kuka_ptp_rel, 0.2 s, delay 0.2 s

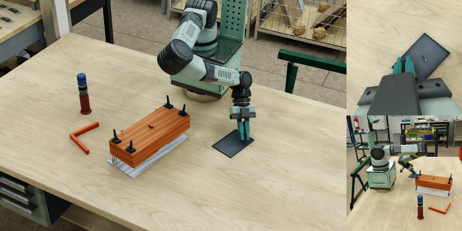R joints -7 87 51 135 27 -80 -56, 253 295 29, 50 36 -79, 59 -81 0, 11. Camera 1664 733 1239, -70 -38 -61, -47 88 0

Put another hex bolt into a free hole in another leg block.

PTP_REL {A1 -0.21, A2 0.38, A3 -0.39, A4 -0.40, A5 -0.41, A6 0.06, A7 0.15}
